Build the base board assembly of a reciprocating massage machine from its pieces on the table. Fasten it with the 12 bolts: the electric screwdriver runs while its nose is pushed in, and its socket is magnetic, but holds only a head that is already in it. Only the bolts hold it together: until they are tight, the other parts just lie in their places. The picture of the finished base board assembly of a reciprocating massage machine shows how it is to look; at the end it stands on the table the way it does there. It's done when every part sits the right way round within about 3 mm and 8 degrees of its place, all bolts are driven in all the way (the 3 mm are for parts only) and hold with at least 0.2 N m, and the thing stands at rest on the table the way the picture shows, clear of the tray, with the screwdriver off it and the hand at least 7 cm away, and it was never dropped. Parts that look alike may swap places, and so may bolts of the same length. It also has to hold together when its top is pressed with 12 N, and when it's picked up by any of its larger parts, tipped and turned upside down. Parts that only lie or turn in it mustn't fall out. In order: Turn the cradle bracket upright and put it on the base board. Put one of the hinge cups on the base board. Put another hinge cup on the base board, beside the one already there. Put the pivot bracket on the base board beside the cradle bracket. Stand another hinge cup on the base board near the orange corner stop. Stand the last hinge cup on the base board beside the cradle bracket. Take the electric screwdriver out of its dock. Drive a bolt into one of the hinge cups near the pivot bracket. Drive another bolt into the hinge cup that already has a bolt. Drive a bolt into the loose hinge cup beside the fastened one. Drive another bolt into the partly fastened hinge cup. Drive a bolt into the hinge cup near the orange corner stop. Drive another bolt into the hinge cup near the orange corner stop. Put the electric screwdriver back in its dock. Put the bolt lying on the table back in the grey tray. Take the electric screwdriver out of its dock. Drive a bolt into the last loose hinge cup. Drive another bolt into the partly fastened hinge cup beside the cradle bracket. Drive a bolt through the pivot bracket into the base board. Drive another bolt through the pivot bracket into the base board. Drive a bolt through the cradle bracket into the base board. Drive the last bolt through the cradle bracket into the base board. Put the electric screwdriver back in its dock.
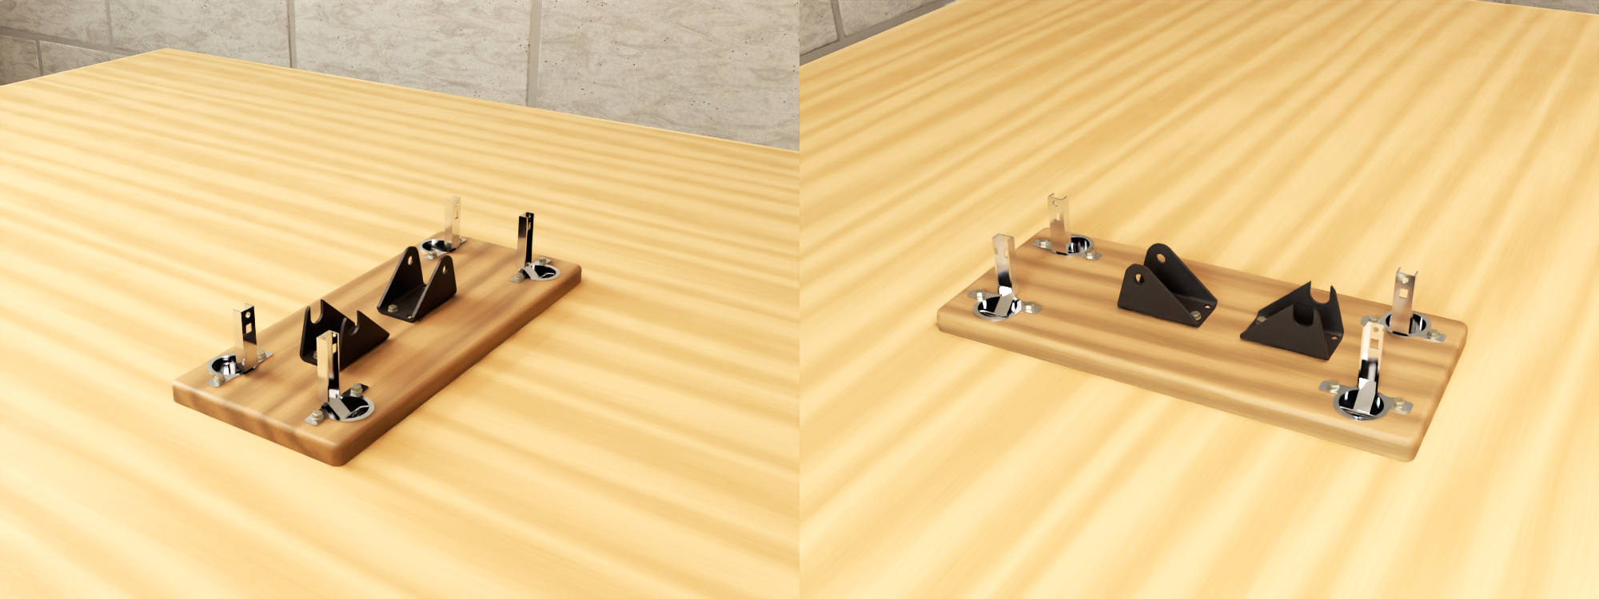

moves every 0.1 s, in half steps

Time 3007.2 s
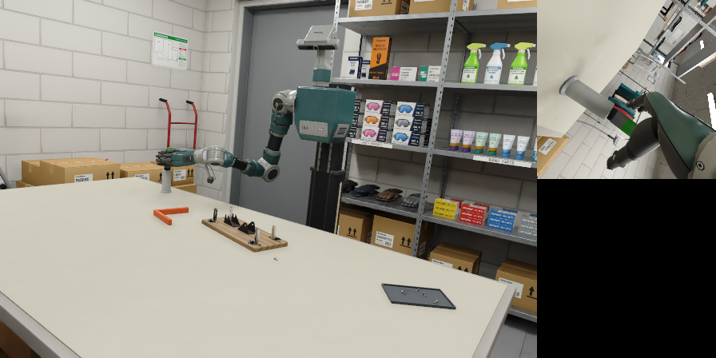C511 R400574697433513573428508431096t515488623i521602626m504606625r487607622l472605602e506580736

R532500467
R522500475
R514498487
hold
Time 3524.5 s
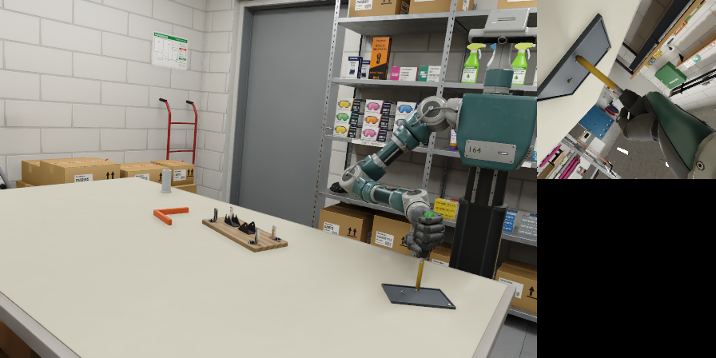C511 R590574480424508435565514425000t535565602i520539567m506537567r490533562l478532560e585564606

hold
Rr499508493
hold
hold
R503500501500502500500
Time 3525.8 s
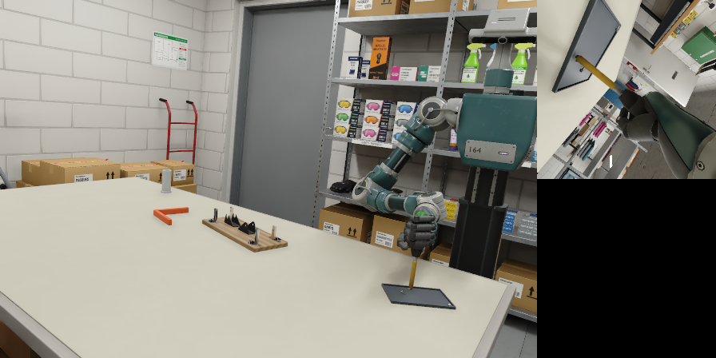C511 R583575486406509469532513406000t535565602i520539566m505537567r491533562l478532560e597573601

R482502519501542502500r499508493
R484500520501544502500
R484500520500544504500r498508493
R486500519500544504500
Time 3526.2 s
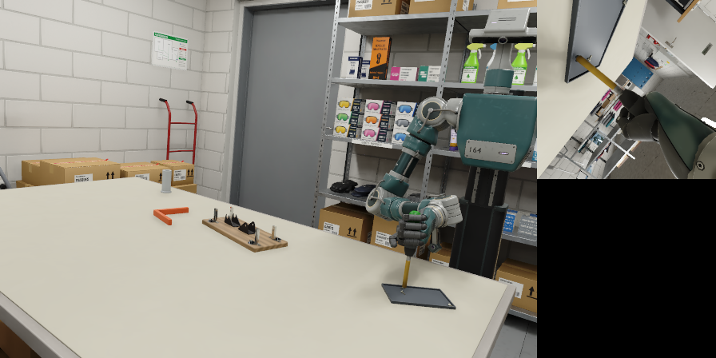C511 R578575491400509500501513401000t535565602i520539566m505537567r491533562l478532560e608579593

R486500519501544502500i500508490
R485500517501544502500e527506447
R487500516502544504500e504496444
R489500515502540504500
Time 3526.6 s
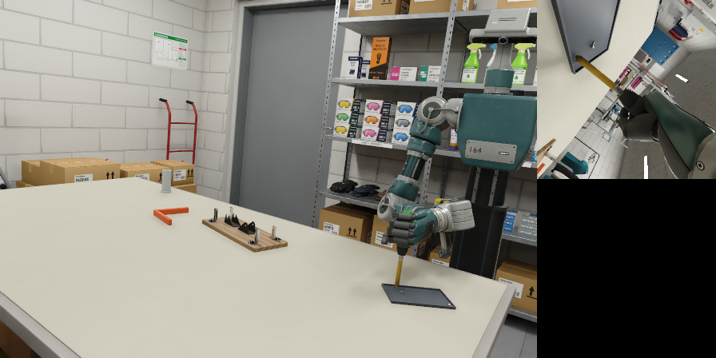C511 R575575497406509532469514406000t535565602i520539566m505537567r490533562l478532560e614580582

R491500515501532502500e506496463
R494500511501522502500
R495500509
R495500509502504504500i500508491
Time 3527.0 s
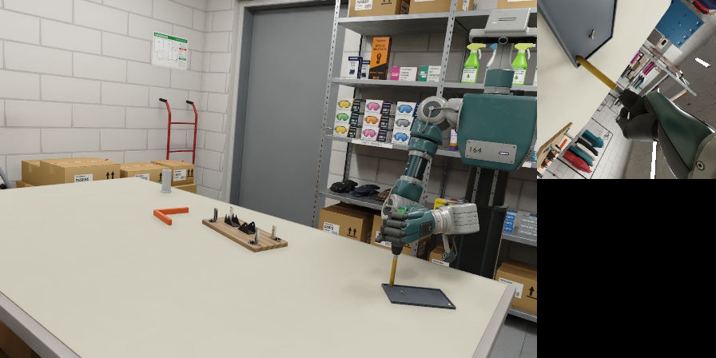C511 R574575500413509548454514412000t535565602i520539566m505537567r490533562l478532560e616580577

R494498507r499508492
R497498503
R499496503
R501494502
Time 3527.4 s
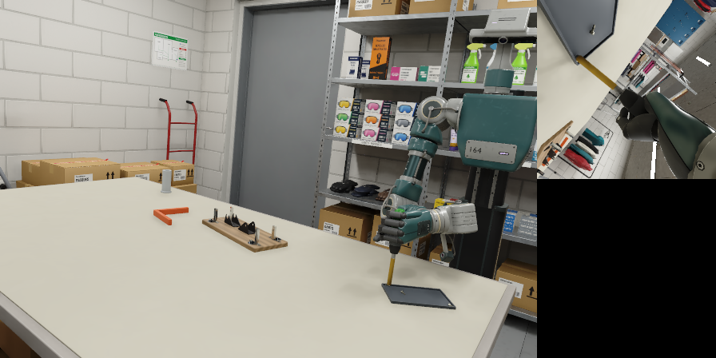C511 R573574501413509549453513413000t535565602i520539567m505537567r490533562l478532560e615580577

R502488499502496504500
R505480496502492504500
R509472492505484507500
R513468486507476512500i501507490
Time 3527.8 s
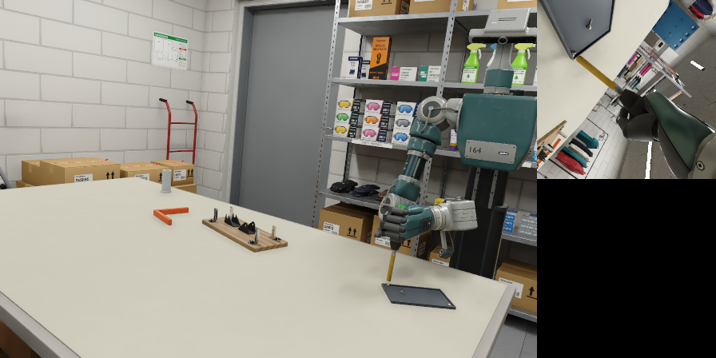C511 R573572500411506545456514411000t535565602i520539567m505537567r490533562l478532560e614580578

R517474480510468518500e479498528
R520482476512462519500r500508493
R524490475514460518500
R523496473516458517500
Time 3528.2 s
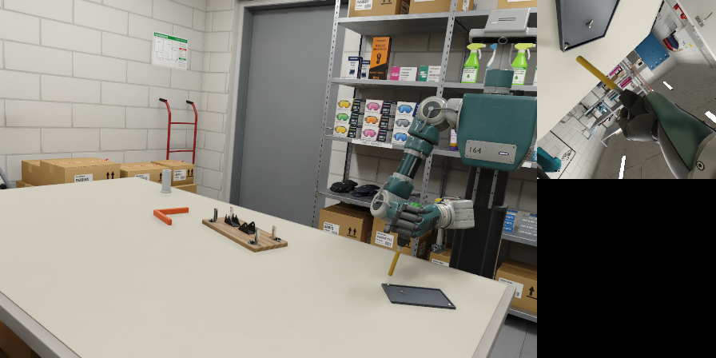C511 R577566494402489518481518404000t535565602i520539566m505537567r491533562l478532559e608578585

R525500472518458516500
R528502473520460517500
R530504472522460517500r499508493l501508489
R529506470523460514500
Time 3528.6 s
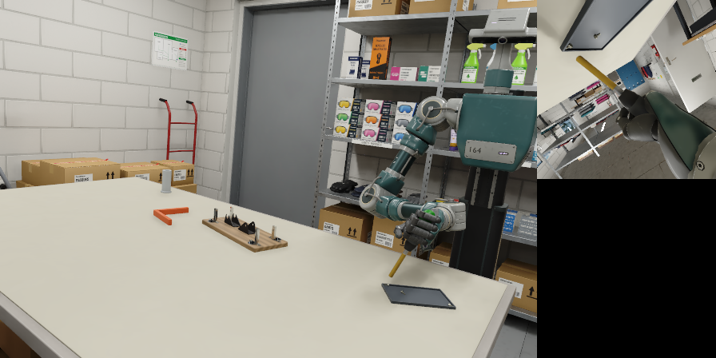C511 R582566487403477489504530405000t535565602i520539566m506537567r491533562l478532559e600575591

R530506472525462513500
R532510473527462512500r498508493
R532512473530462513500l500508489
R530514474531464513500i500508491
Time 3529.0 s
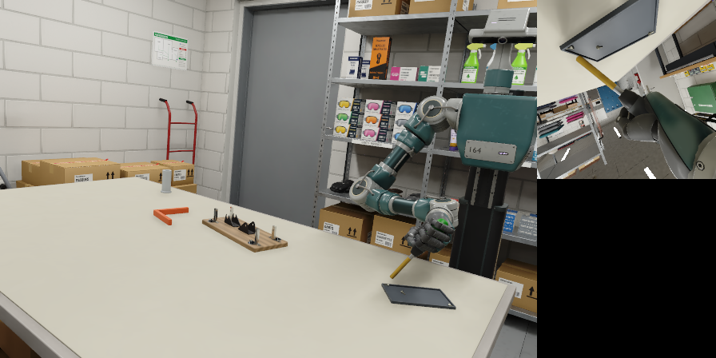C511 R590569479416473453528552420000t535565602i520539566m506537567r491533562l479532559e591570593

R531518476531466511500
R533520475533466510500
R532522478534468509500
R532524478536468509500
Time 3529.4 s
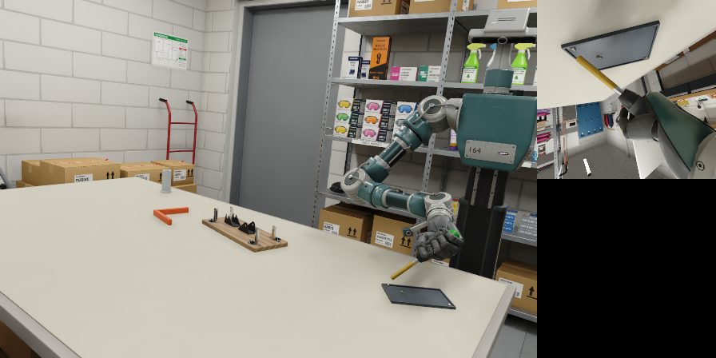C511 R597574472433481428540572443000t535565602i520539567m506537567r490533562l478532559e582563590

R530528479539470510500
R528528479541472509500r499508492l499508490
R529530481542474506500
R530534483542474506500
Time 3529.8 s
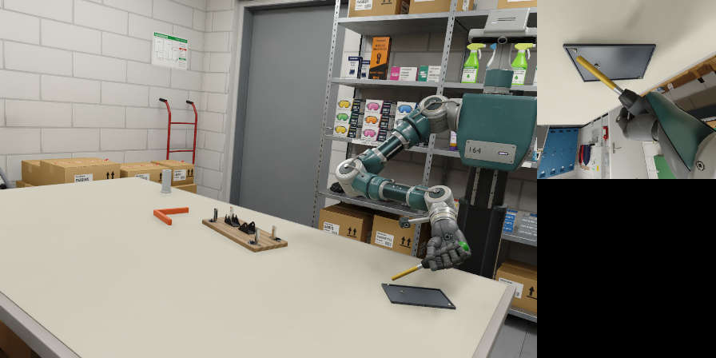C511 R604582467451500413543587476000t535565602i520539567m506537567r491533562l478532559e575555581

R527536486542476506500
R524538490542478506500
R521538493539482505500
R517534495532486504500
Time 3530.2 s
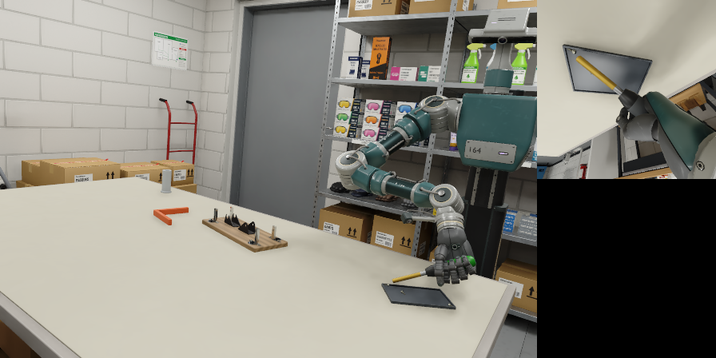C511 R609591465465524410539592509000t535565602i520539567m506537567r491533562l478532559e572547569

R512526497522492501500
R506516499513496501500i501507490
R504506500
hold
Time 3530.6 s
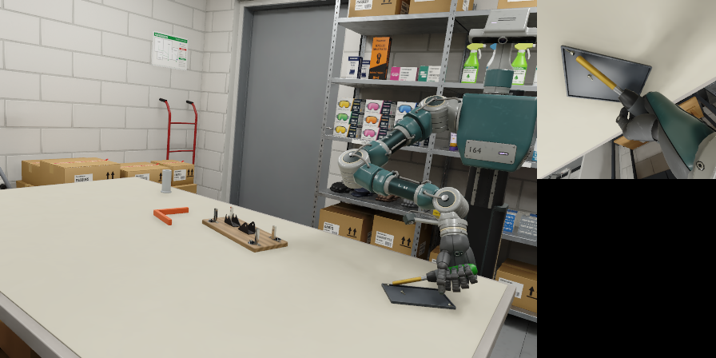C511 R611596464468534411537590521000t535565602i520539566m506537567r491533562l478532559e573546565

Rl500508490
R503498501503500501500
Rr499508493
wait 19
Ri500508491
hold
hold
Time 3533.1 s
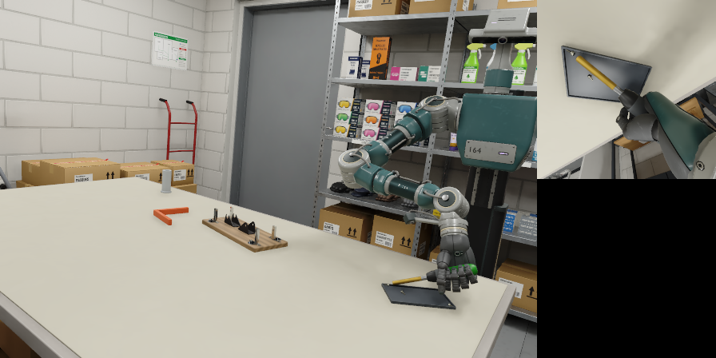C511 R611596465468534412537590521000t535565602i520539567m506537567r491534562l478532559e573546564

hold
hold
hold
hold
Rl501508490
hold
hold
hold
Rl500508490
Ri501507490
hold
hold
hold
hold
hold
Rl499508490
hold
hold
hold
Rm499508494
hold
hold
hold
hold
Rl500508490
hold
Ri500507490m500507493
Rr499508492
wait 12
Rr499508493
hold
hold
hold
hold
hold
hold
hold
Rm500508493
hold
hold
hold
hold
hold
Rl501508490
hold
hold
hold
hold
Ri501508491l500508490
hold
hold
hold
hold
Rl499508490
hold
hold
hold
hold
hold
Ri500507490
hold
hold
hold
hold
hold
hold
hold
hold
Rr499508492l500508490
hold
hold
hold
Rm499508494
hold
hold
hold
hold
hold
Rl500508489
Rm500507493
hold
Rr499508493
hold
hold
Ri501507490
hold
hold
hold
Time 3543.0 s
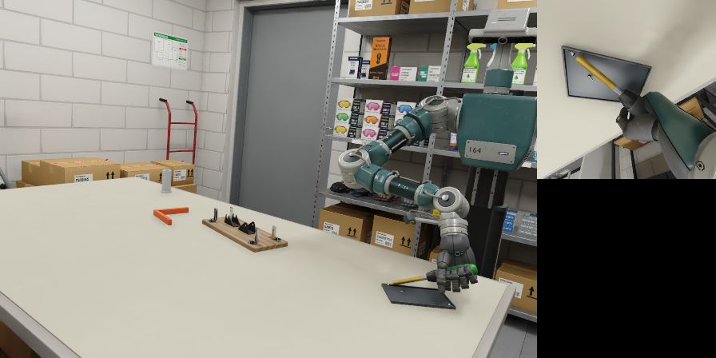C511 R611596465468534412537590521000t535565602i520539566m505537567r491534562l478532559e573546564

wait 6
Rl500508490
hold
Ri500508491
hold
hold
hold
hold
hold
Rm500508494
hold
hold
hold
hold
hold
Ri501507490
hold
Rm500507493
hold
hold
hold
hold
R502498499498502501500
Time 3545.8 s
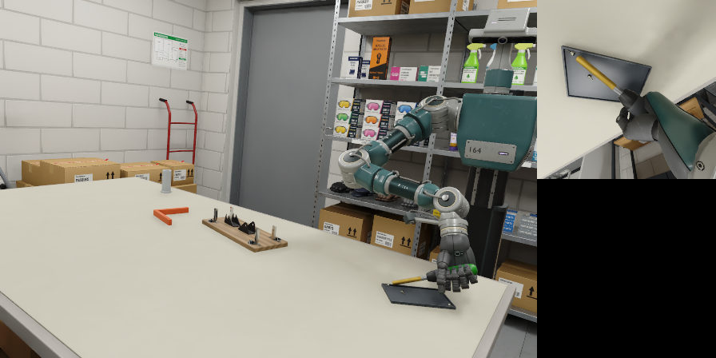C511 R611596464468534412537590521000t535565602i520539566m506537567r491534562l478532559e573546564

R499500503491504504500
R498500505487506505500
R498500505486508508500
R497498503488508507500
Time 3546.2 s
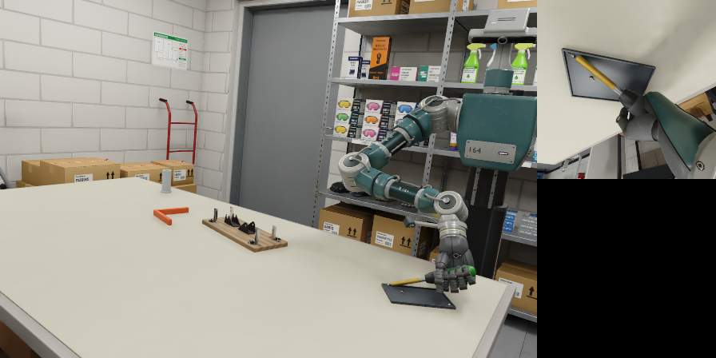C511 R609596465462523410534594510000t535565602i520539566m506537567r491534562l478532559e574549567

R497498503493504503500
R497498503m499508493
R497500503
R496500502i500508490
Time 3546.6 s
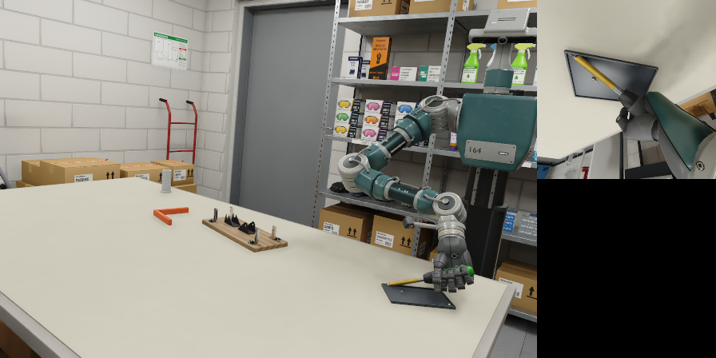C511 R608595465461521410533594508000t535565602i520539566m505537567r491534562l478532559e574550569

R496500502
R496500502r498508492l501509490
R496500502
R494496502494504502500
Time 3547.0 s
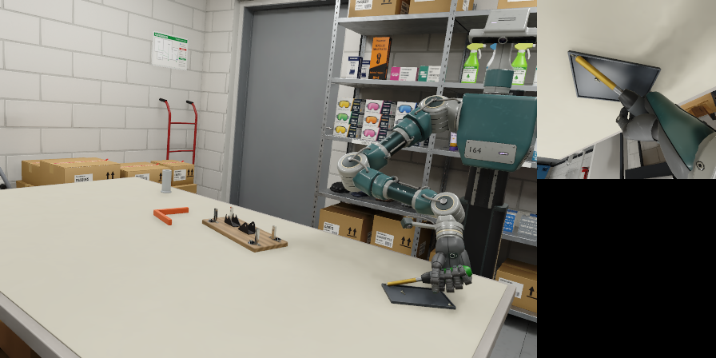C511 R607595465461521410533594507000t535565602i520539566m505537567r490534562l479532559e573549569

R494492502482510508500l500508490
R495488504472514512500
R494486507469516513500
R496490506476510510500r499508493
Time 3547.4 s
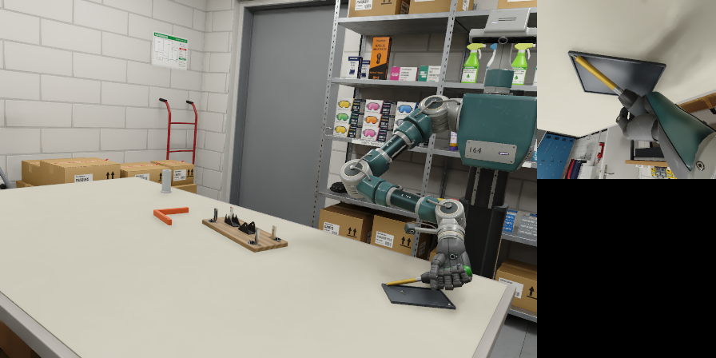C511 R606592466451500413525596486000t535565602i520539566m505537567r490533562l478532559e577555573

R501500502502498499500
R504510498524488490500l499508490
R506514498531484487500
R506514498533484486500
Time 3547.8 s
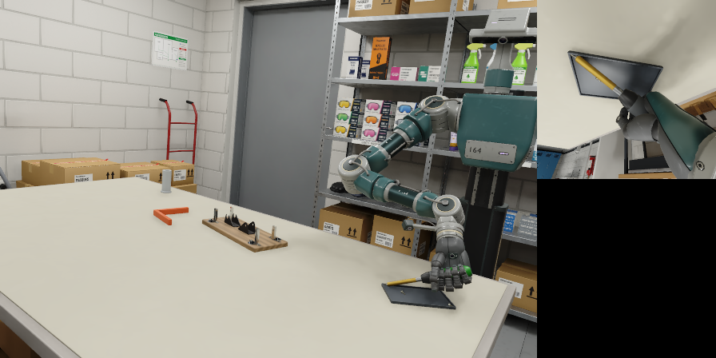C511 R607595465459517410532595503000t535565602i520539566m505537567r490534562l478532559e575552571

R504514500535484485500r500508493
R505514502535484485500
R505514502533484486500
R503510503524488490500m500508494
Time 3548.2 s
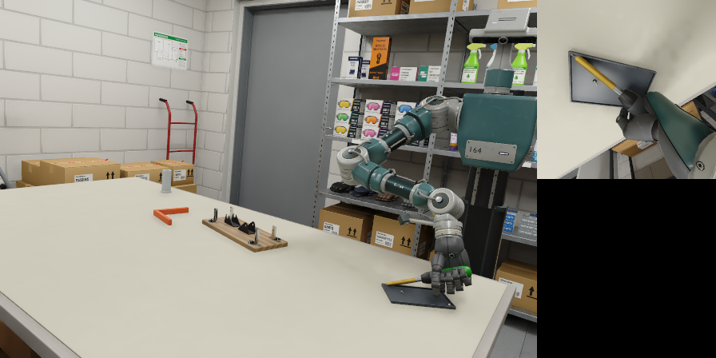C511 R608599465472541413539587529000t535565602i520539566m505537566r491534562l478532559e571544565

R499498503500500500500i501508491
R494490502478510509500
R493486503469514513500
R493486503467516514500
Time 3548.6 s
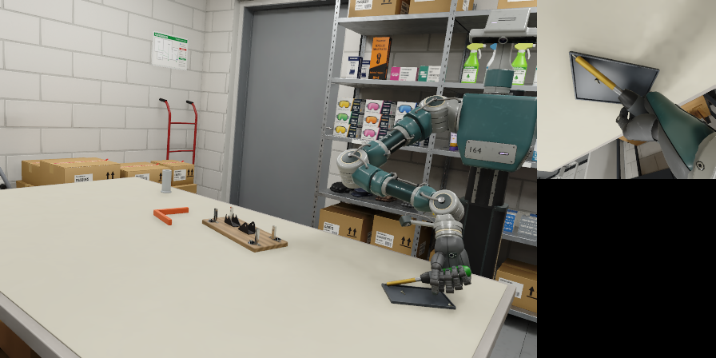C511 R607596465463526411534593512000t535565602i520539567m505538567r491534562l478532559e572546567

R495486504465516515500
R498486505465516515500
R498486505467516514500m500507493
R500486504472514512500l500508490
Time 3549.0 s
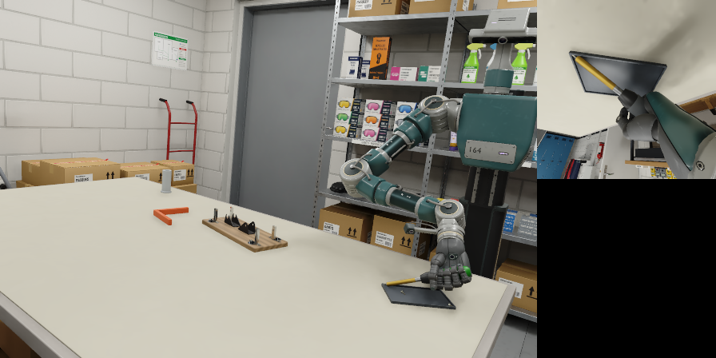C511 R605592466451500413524596486000t535565602i520539567m505537567r491534562l478532559e576554573

R504490505483508507500r499508492
R509494501
R511494500
R510492498r498508493
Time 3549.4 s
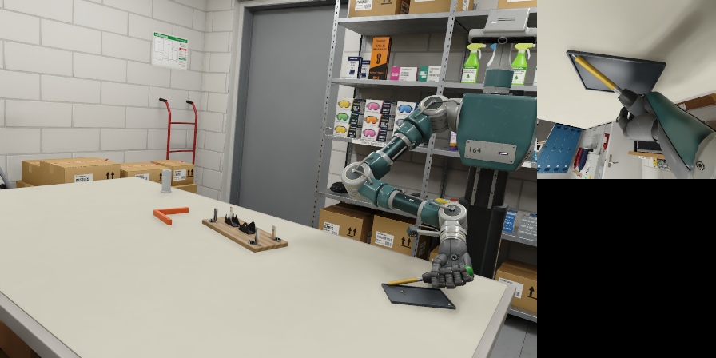C511 R606591466449494414522596481000t535565602i520539567m506537567r491534562l478532559e579557574

R513488495
R515490494
hold
R504498500i500507490
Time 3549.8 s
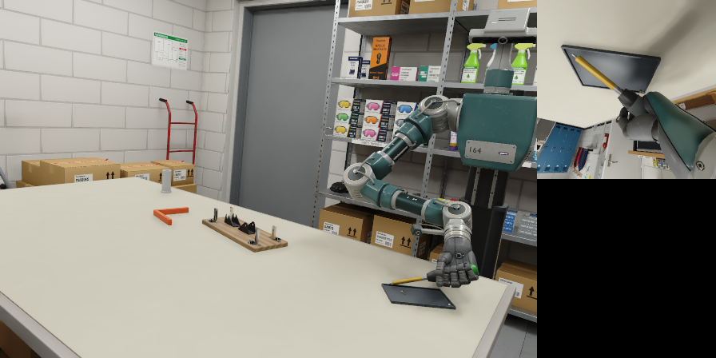C511 R608589465449494414522596481000t535565602i520539567m506537567r490534562l478532559e580558572

hold
hold
hold
Rr499508493
hold
Rl501508490
hold
hold
Rl500508490
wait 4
Ri501507491
Rr500508493
hold
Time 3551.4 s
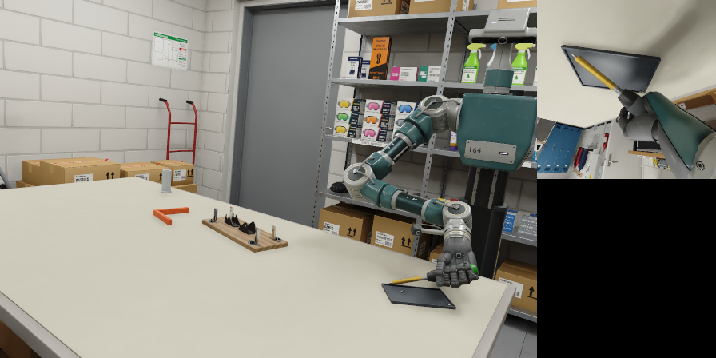C511 R608589465449494414522596480000t535565602i520539566m506537566r491534562l478532559e580558572

hold
hold
Rr499508493
hold
hold
Rl499508490
Rr498508493
hold
hold
Rl500508490
Ri500508491
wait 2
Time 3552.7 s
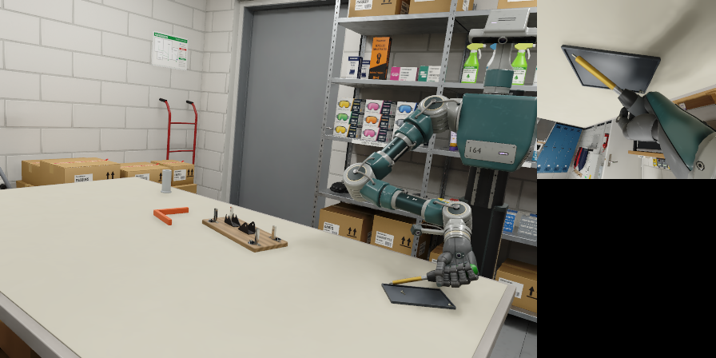C511 R608589465449494414522596480000t535565602i520539566m506537566r490534562l478532559e580558572

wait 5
Rr499508493
hold
hold
hold
Rm499508494
hold
Rl501508490
hold
Ri501507490
Rr500508492
hold
